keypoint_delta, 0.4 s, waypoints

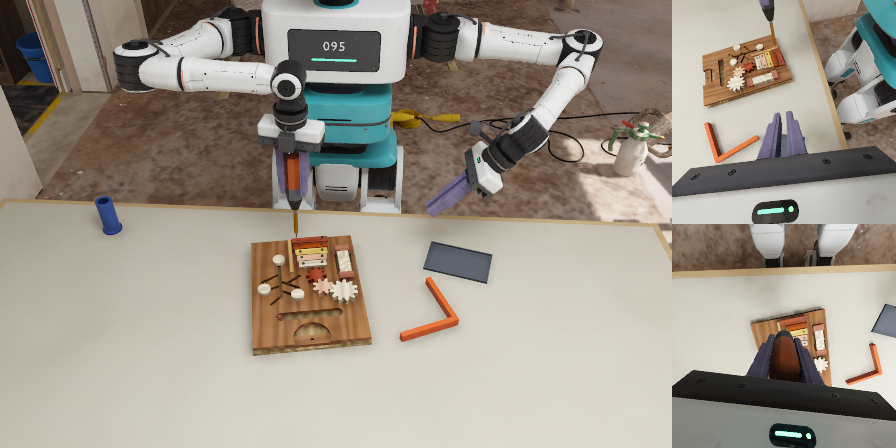R -90 781 1014, -1 100 0, 97 1 -23, 33. L 219 826 1001, -64 77 4, 6 0 100, 10. Base. Camera 975, 0 66 75, 100 0 0

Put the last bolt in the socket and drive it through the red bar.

R502507503509499497490499502 L500500500500500505500500496
